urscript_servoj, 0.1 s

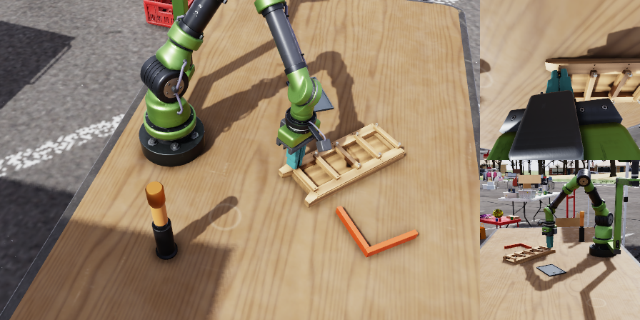R joints -50 36 -65 126 31 55 155, 328 -26 49, 0 0 -100, 56 83 0, 6. Camera 374 -795 888, -16 65 -74, 97 24 1
servoj([-0.8769, 0.6200, -1.1346, 2.1941, 0.5400, 0.9648, 2.7060])
rq_move(238)

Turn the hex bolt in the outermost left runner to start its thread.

servoj([-0.9003, 0.6506, -1.1661, 2.1958, 0.5716, 0.9895, 2.8092])
rq_move(195)
